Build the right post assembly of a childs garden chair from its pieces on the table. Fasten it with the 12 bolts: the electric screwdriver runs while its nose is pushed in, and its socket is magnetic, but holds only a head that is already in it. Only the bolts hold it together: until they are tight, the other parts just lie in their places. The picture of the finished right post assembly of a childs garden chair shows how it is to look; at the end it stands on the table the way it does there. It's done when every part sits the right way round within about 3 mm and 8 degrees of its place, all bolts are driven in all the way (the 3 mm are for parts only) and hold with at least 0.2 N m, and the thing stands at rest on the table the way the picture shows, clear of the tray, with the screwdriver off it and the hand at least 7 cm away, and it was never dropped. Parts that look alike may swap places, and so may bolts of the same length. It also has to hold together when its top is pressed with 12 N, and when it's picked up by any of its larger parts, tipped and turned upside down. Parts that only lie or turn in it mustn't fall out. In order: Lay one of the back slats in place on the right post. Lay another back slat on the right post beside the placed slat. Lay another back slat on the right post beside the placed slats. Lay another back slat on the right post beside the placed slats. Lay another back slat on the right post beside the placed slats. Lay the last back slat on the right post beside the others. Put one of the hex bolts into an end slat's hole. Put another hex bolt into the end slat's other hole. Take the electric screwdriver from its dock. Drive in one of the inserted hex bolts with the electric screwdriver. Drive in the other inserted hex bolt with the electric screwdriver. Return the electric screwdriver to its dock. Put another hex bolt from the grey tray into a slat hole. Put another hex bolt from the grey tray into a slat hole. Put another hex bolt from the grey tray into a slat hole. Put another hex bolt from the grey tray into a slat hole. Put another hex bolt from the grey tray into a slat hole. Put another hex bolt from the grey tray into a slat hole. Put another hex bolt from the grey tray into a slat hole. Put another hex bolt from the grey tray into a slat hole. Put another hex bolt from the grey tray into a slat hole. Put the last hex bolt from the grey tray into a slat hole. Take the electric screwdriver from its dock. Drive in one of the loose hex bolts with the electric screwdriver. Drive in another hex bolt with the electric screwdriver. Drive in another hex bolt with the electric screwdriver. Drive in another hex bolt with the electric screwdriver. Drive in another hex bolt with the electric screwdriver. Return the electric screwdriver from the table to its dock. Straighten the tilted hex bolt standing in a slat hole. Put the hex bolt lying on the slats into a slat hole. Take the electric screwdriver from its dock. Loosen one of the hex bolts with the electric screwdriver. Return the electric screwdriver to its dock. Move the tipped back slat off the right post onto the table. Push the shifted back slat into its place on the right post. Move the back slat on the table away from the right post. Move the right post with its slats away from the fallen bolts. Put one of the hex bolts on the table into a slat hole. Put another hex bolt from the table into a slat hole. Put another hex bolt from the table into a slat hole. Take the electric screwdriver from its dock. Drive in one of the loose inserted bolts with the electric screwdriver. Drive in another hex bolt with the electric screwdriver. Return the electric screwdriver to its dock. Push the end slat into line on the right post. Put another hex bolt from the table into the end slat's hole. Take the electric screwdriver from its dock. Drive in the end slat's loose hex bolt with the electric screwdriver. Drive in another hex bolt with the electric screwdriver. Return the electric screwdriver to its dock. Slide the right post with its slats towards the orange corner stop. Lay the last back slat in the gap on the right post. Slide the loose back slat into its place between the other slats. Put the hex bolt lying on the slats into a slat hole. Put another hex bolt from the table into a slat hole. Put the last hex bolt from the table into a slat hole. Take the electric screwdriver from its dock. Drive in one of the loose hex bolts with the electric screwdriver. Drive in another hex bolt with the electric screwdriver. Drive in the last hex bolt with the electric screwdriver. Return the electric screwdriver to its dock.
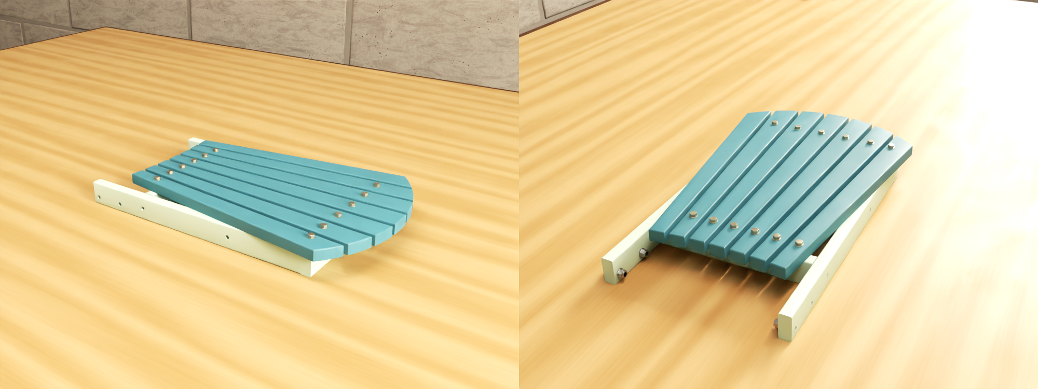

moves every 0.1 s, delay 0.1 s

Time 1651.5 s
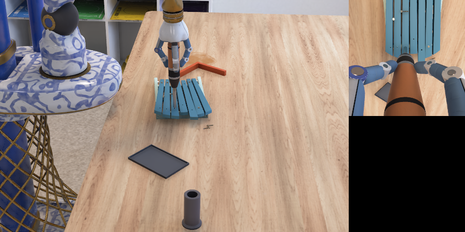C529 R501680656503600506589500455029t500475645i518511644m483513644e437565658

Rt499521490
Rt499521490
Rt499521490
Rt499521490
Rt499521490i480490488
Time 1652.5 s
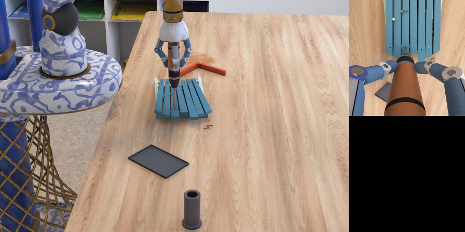C529 R501680656503600506589500455029t500475645i518511644m482513644e437565658

Rt499521490
Rt499521490
Rt499521490
Rt499521490
Rt499521490
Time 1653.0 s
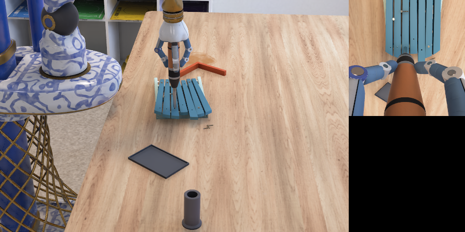C529 R501680656503600506589500455029t500475645i518511644m482513644e437565658

Rt499521490
Rt499521490
Rt499521490
Rt499521490
Rt499521490
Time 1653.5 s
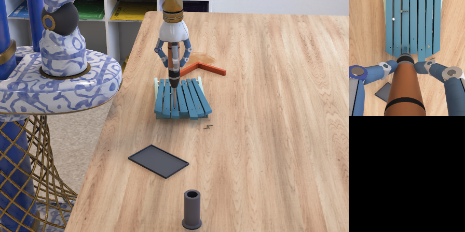C529 R501680656503600506589500455029t500475645i518511644m482513644e437565658

Rt499521490
Rt499521490
Rt499521490
Rt499521490
Rt499521490
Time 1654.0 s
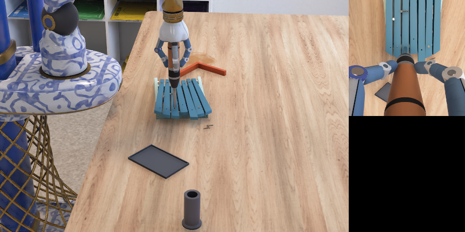C529 R501680656503600506589500455029t500475645i518511644m482513644e437565658

Rt499521490
Rt499521490
Rt499521490
Rt499521490
Rt499521490
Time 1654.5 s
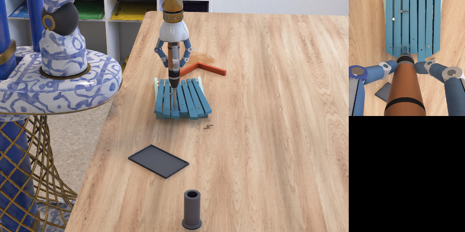C529 R501680656503600506589500455029t500475645i518511644m482513644e437565658

Rt499521490
Rt499521490i481489488
Rt499521490
Rt499521490
Rt499521490i481489489
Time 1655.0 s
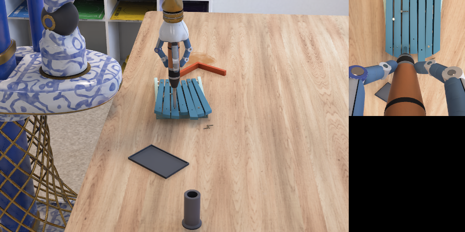C529 R501680656503600506589500455029t500475645i518511644m482513644e437565658

Rt499521490
Rt499521490
Rt499521490
Rt499521490
Rt499521490
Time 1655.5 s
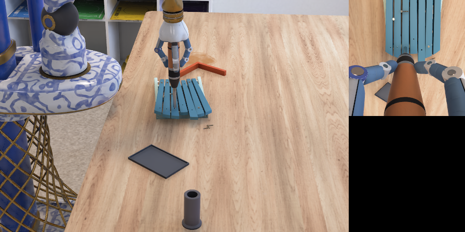C529 R501680656503600506589500455029t500475645i518511644m482513644e437565658

Rt499521490
Rt499521490
Rt499521490
Rt499521490
Rt499521490
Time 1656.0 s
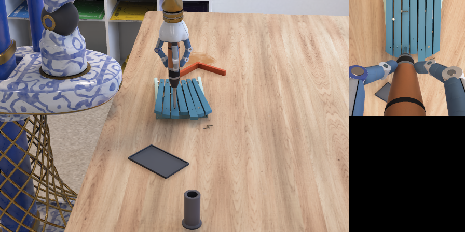C529 R501680656503600506589500455029t500475645i518511644m482513644e437565658

Rt499521490
Rt499521490
R499498500t499521490
R498498500t499521490
Rt499521490
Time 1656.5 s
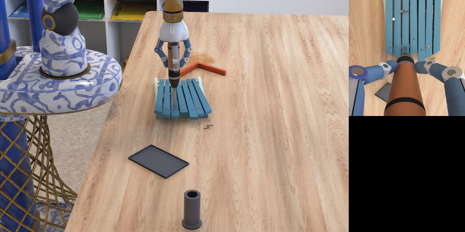C529 R501680655503600506589500455029t500475645i518511644m482513644e437565658

R498499500t499521490
Rt499521490
Rt499521490
Rt499521490
Rt499521490
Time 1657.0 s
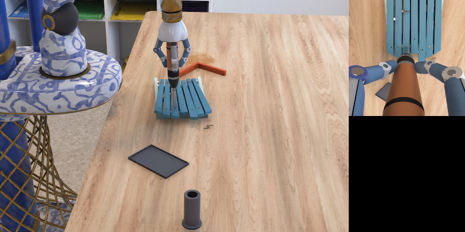C529 R500680655503600506589500455029t500475645i518510644m483513644e436565658

Rt499521490
Rt499521490
Rt499521490
Rt499521490
Rt499521490
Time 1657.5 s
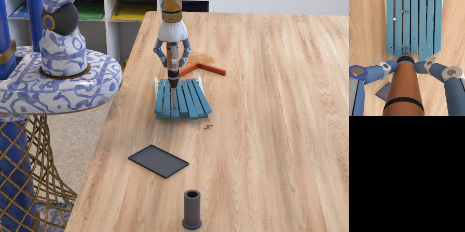C529 R500680655503600506589500455029t500475645i518510644m483513644e436565658

Rt499521490
Rt499521490
Rt499521490
Rt499521490
Rt499521490
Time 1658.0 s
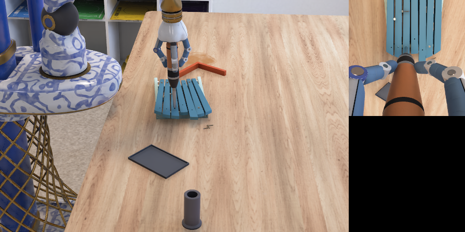C529 R500680655503600506589500455029t500475645i518510644m483513644e436565658

Rt499521490
Rt499521490
Rt499521490
Rt499521490
Rt499521490
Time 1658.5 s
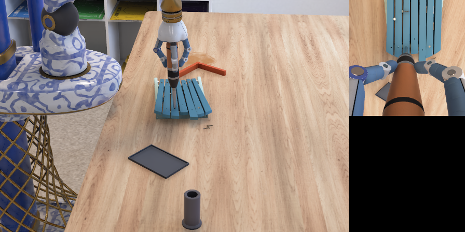C529 R500680655503600506589500455029t500475645i518510644m483513644e436565658

Rt499521490
Rt499521490
Rt499521490
Rt499521490
Rt499521490
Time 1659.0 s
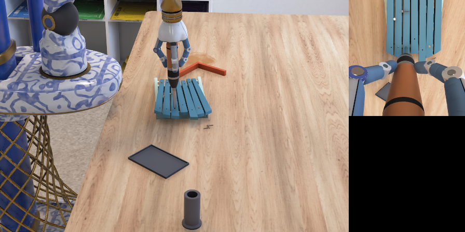C529 R500680655503600506589500455029t500475645i518510644m483513644e436565658

Rt499521490
Rt499521490
Rt499521490
Rt499521490
Rt499521490
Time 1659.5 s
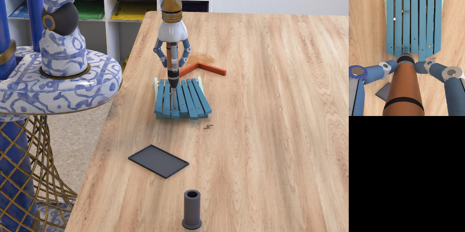C529 R500680655503600506589500455029t500475645i518510644m483513644e436565658

Rt499521490m522482484
Rt499521490
Rt499521490
Rt499521490
Rt499521490
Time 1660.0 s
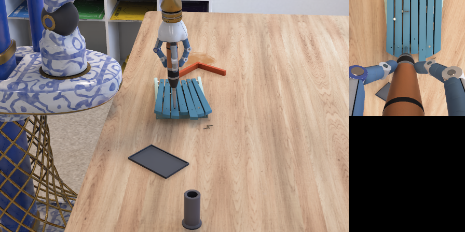C529 R500680655503600506589500455029t500475645i518510644m482512644e436565658

Rt499521490
Rt499521490
Rt499521490
Rt499521490
Rt499521490
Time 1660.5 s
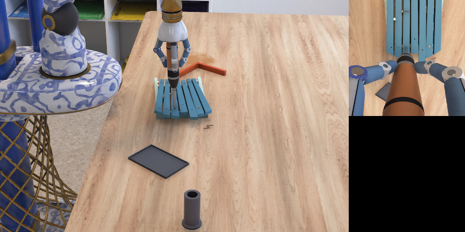C529 R500680655503600506589500455029t500475645i518510644m482512644e436565658

Rt499521490
Rt499521490
Rt499521490
Rt499521490
Rt499521490
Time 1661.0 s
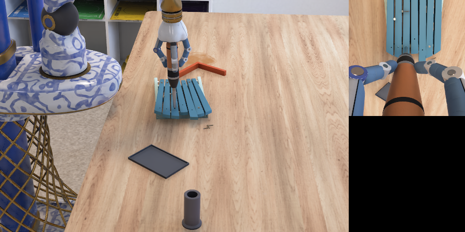C529 R500680655503600506589500455029t500475645i518510644m482512644e436565658

Rt499521490
Rt499521490
Rt499521490
Rt499521490
Rt499521490
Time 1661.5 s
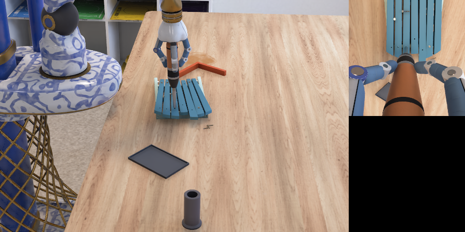C529 R500680655503600506589500455029t500475645i518510644m482512644e436565658

Rt499521490
Rt499521490
Rt499521490
Rt499521490
R501498499500500501500t499521490
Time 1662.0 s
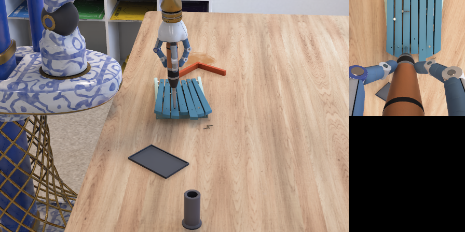C529 R500680655503600506589500455029t500475645i518510644m482512644e436565658

R501498499500500502500t499521490
R501499500500500503500t499521490
R501499501500500503500t499521490
R501499500500500503500t499521490
R501498500t499521490
